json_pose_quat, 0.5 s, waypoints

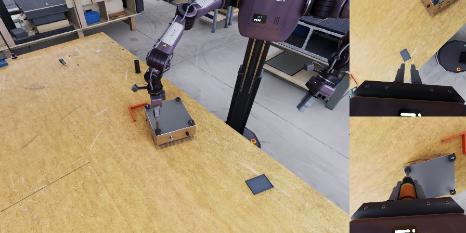R 626 -381 1038, 0 0 -100, -86 -51 0, 32. L 521 216 1172, 30 -30 -91, -95 -16 -26, 15. Base. Camera 1301 -23 1748, -66 -26 -70, -37 93 0
{"right": {"position": [0.626, -0.381, 1.038], "rotation": [0.002, 0.869, -0.495, -0.001], "gripper": 0.032}, "left": {"position": [0.521, 0.216, 1.172], "rotation": [0.012, 0.730, -0.648, 0.216], "gripper": 0.015}, "base": [0.000, 0.000, 0.000]}

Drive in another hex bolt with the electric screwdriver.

{"right": {"position": [0.594, -0.350, 1.095], "rotation": [0.000, 0.908, -0.418, 0.003], "gripper": 0.000}, "left": {"position": [0.520, 0.215, 1.173]}}
